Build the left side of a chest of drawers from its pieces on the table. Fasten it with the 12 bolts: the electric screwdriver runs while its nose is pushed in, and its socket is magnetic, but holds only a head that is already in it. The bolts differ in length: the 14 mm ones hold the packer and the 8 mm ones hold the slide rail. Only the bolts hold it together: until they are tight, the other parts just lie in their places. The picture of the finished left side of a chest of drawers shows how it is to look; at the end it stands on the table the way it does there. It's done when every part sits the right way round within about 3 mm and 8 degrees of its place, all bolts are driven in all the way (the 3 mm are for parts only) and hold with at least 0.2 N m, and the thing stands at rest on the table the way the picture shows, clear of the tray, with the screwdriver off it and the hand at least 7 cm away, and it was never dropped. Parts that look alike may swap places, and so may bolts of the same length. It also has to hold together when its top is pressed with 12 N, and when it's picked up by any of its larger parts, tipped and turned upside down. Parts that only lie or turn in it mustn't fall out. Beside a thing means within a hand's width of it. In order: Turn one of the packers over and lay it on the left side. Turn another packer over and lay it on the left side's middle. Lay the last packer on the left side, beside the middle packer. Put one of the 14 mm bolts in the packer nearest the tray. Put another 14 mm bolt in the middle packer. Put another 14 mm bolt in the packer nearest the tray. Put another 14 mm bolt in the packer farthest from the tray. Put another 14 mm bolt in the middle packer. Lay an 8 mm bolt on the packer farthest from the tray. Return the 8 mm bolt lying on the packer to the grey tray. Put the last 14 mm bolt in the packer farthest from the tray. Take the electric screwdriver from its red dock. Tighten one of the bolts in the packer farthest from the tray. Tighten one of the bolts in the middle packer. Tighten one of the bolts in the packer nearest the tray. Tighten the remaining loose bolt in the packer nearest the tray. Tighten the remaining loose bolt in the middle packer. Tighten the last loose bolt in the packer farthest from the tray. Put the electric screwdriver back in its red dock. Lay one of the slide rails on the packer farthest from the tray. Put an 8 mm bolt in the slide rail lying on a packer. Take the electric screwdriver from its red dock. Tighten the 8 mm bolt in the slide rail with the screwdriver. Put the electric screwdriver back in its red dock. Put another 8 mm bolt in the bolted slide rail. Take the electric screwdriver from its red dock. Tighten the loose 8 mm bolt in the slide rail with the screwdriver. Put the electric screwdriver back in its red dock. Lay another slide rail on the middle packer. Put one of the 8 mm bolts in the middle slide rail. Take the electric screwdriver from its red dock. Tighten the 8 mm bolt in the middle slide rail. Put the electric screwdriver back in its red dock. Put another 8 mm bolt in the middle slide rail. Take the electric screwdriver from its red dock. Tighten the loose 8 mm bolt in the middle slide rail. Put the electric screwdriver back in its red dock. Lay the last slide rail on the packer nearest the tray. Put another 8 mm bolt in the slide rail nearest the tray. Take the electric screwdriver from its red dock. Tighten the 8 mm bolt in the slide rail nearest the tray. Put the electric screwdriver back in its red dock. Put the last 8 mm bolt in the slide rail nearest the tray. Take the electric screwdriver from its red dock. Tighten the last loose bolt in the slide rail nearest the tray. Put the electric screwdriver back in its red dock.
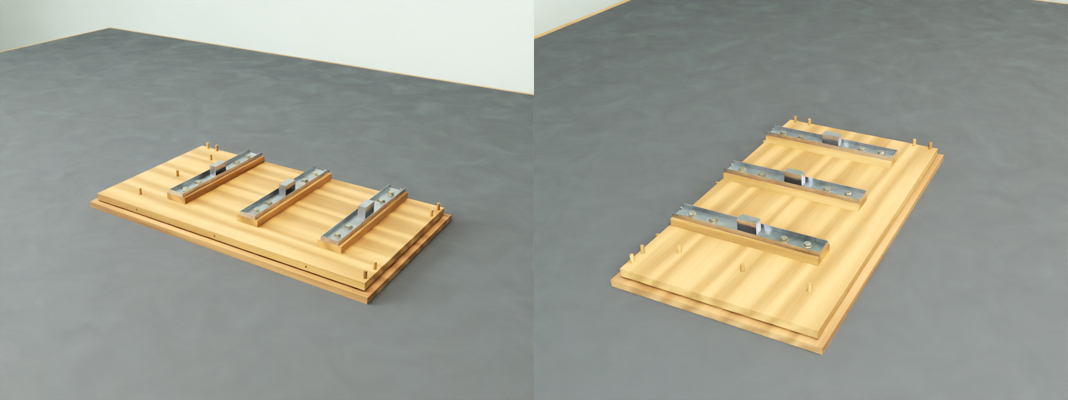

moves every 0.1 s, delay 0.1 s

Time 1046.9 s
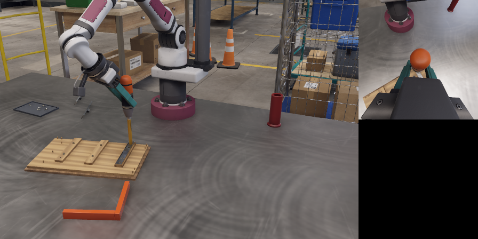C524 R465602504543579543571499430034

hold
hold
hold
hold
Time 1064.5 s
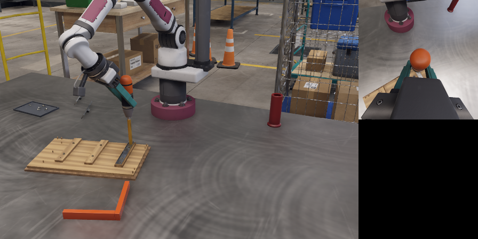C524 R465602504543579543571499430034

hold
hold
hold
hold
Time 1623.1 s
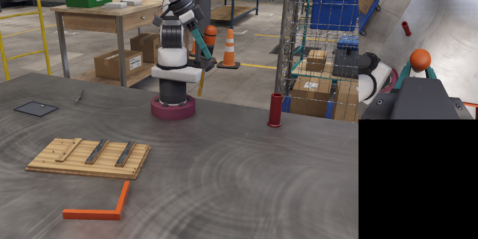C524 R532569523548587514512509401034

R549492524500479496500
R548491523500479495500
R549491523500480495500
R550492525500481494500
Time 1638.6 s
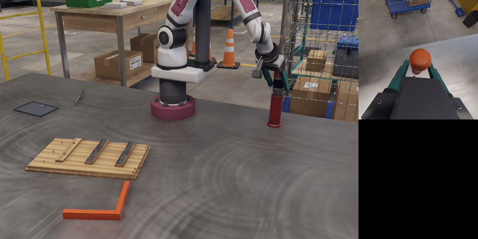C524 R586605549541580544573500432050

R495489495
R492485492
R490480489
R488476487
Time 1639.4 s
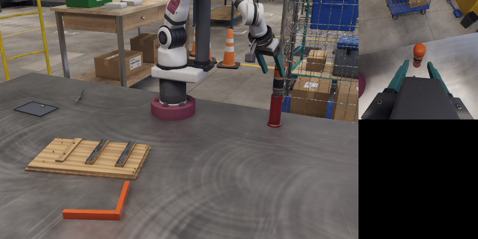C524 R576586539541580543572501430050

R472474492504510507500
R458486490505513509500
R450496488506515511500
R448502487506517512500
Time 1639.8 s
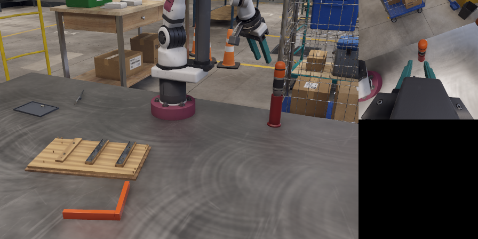C524 R563578536540582541560511420027

R448506488506518513500
R447509489506519513500
R446511489506520513500
R445512489507521514500
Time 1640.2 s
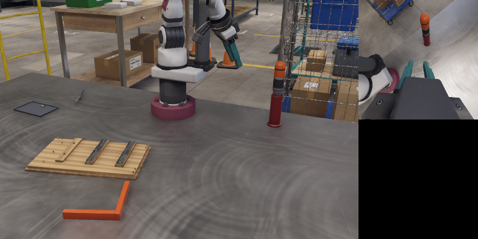C524 R540581530538585538532526409027

R445512488507522515500
R447512488506523515500
R448511488506523515500
R447511488506524514500
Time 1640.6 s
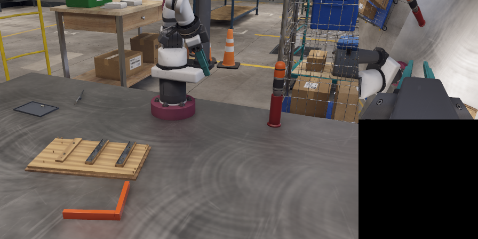C524 R517586525534588534494538408027

R447512489505526514500
R447514490505527515500
R446513493505527515500
R445510498505527514500
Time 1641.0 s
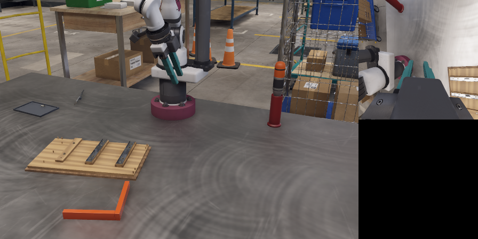C524 R495591521529591529452540422027

R444511505505528513500
R446513511504528513500
R448513517504529513500
R450512522504529513500
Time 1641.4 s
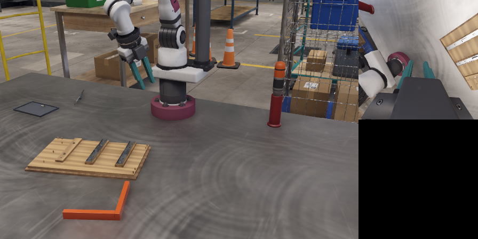C524 R472596523525594524419534452027

R454512528504529512500
R458511534503529512500
R462510538503530512500
R466509540503530511500
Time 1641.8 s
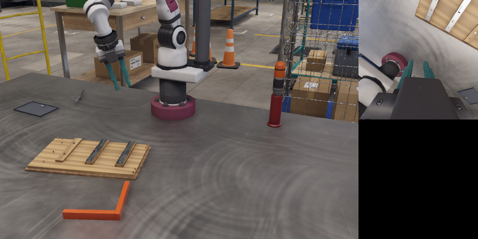C524 R451601538519597517402519500027

R469509543502529510500
R469510545502529509500
R471510546502529508500
R472509546502528508500
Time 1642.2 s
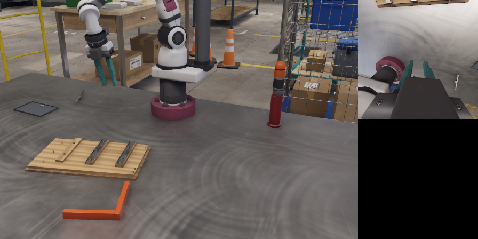C524 R439605555515598512408509537027

R473509545502527508500
R472510544502527507500
R471509544501527506500
R472508545501526506500
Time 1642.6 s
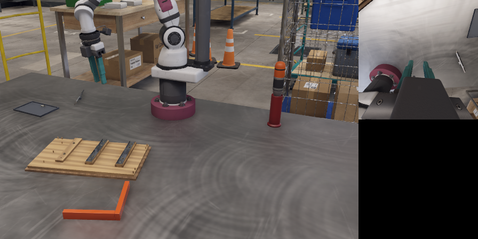C524 R427609574510599507430502571027

R472509544501525506500
R470510543501524505500
R470513544500523505500
R472516546500522504500
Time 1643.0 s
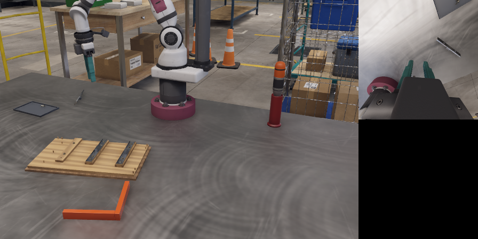C524 R413614595505600502464499593027

R474519544500521504500
R476522540500519504500
R481528530500516503500
R487534520500512502500
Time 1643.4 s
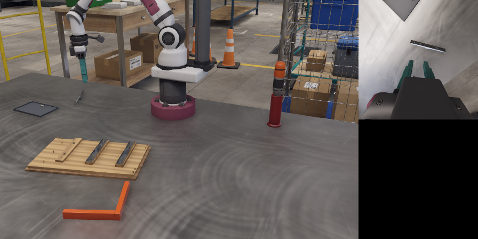C524 R404621610502600500489500599027

R493530510500507502500
R497521503
R499513500
R500508500
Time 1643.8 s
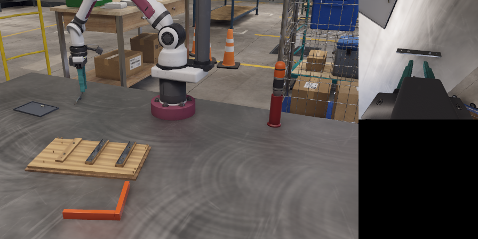C524 R401633614500600499498501600027

R500504500
R500502500
hold
hold
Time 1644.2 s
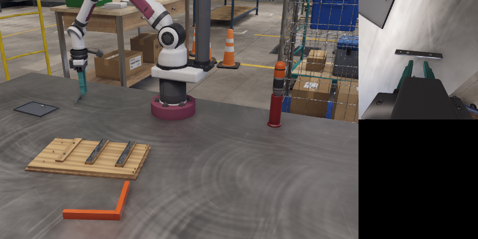C524 R401634614500600500498500600027

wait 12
R500502500
R500506499
R499508499
R499508500
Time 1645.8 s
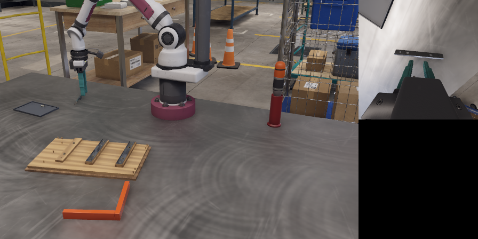C524 R401636613500600500498500600027

R499507500
R499505499
R498503499
R496501500
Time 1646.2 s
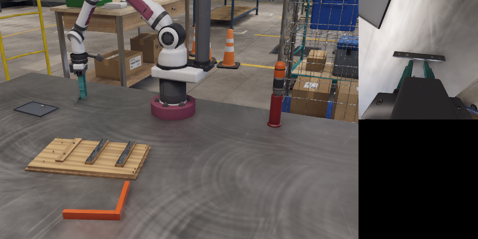C524 R401639613500600500498500600027

R495499501
R494498501
R493498500
R493498500
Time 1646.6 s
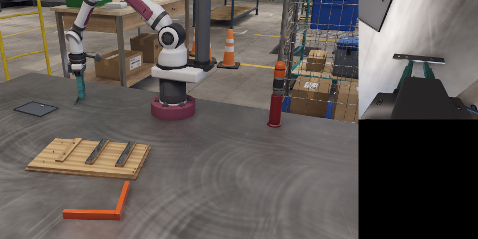C524 R398638613500600499498501600027

R493498500
R494498500
R494498500
R495498500
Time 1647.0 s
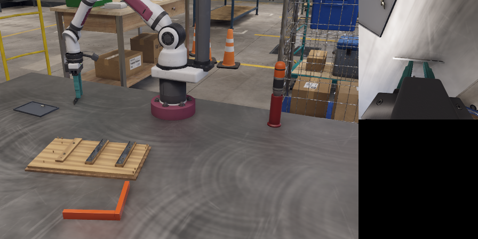C524 R395637613500600500498500600027

R497499500
hold
hold
hold
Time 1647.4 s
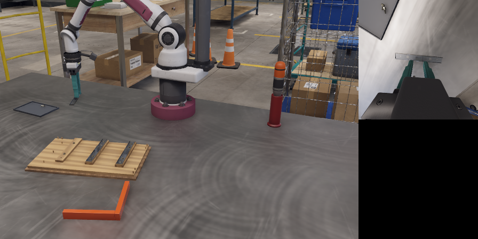C524 R395637613500600500498500600027

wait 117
R500499500
R500492500
R499485499500499500500
R499485500500490500500
R498489501500478500500
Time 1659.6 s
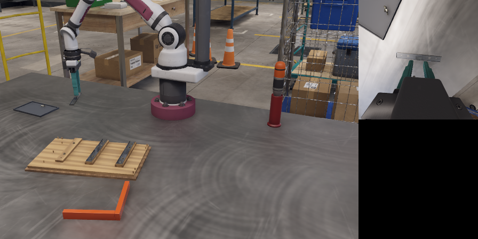C524 R394633613500600500495500600027

R498493501500468500500
R498497500500462500500
R499499500500460500500
R500499500500460500497
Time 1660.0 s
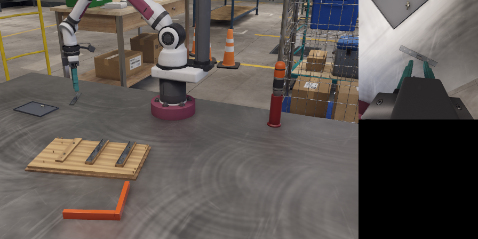C524 R394630613500600499442500581027

R500499500500460500507
R500498500500459500500
R499498500500459500500
R498499500501461500500
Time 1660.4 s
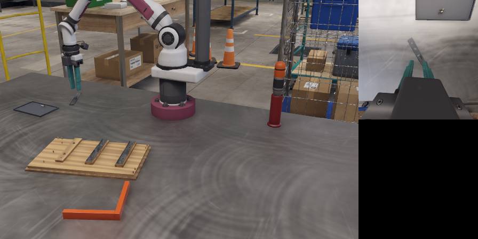C524 R394629613500600499409500541024

R497502500501468500500
R495505500500478500500
R496508500499488500500
R499510500
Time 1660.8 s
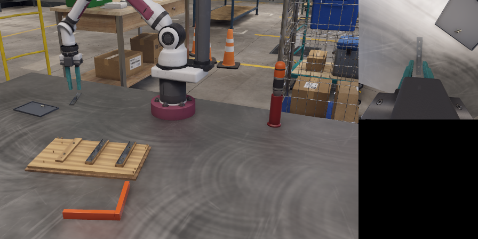C524 R392631613501600500400501498024

R500508500
R500505500
R500503500
hold
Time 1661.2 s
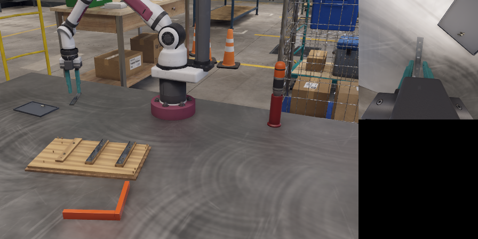C524 R392634613501600500400501498024

hold
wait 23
R500502500
R500507500
R500510500
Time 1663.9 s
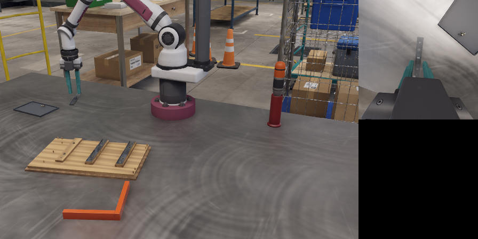C524 R392635613501600500400501498024

R500509500
R500506500
R500504499
R500503499
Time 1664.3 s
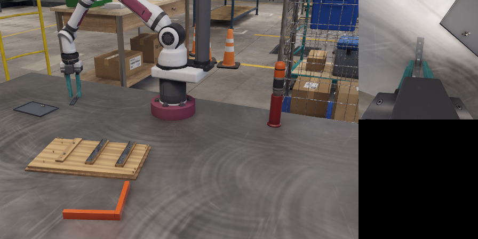C524 R392638613501600500400501498024

R500503500
hold
hold
R500500500500500500476
